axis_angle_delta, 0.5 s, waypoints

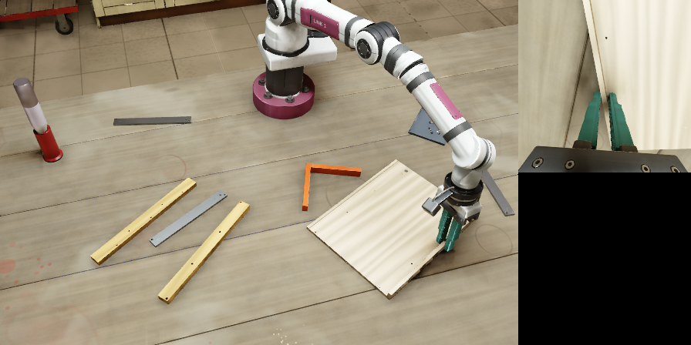R 560 185 782, 10 2 -99, -98 -19 -10, 13. Camera 1045 -352 1668, -65 18 -74, 26 97 0

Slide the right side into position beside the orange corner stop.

position: 1.1 -4.1 -0.1; rotation: 0.00 0.00 -1.00 15.0; gripper: 0.0
